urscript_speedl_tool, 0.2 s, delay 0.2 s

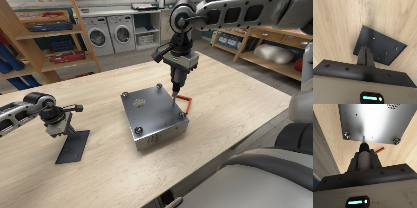R 85 251 377, 8 99 10, -69 -2 72, 31. L -390 471 271, 0 100 0, 29 0 -96, 2. Base. Head -27 45. Camera 501, 0 71 71, 100 0 0

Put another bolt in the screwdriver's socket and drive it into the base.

speedl(in_tool([0.005, 0.003, 0.003, 0.00, 0.00, 0.00]), a=5) # right
rq_move(253) # right
speedl(in_tool([0.000, 0.000, 0.000, 0.00, 0.00, 0.00]), a=5) # left
rq_move(255) # left
set_base([0.000, 0.000, 0.00])
set_head([0.00, 0.00])
